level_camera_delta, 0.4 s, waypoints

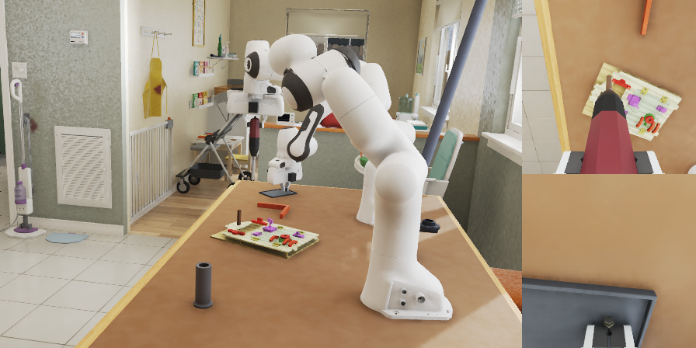R 135 575 2312, 1 100 0, 71 -1 70, 2. L -12 222 1824, 0 100 2, 99 0 -16, 34. Camera 590, 1 22 98, 100 -4 0

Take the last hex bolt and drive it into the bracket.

R500498500500500500499 L500499500500500500466
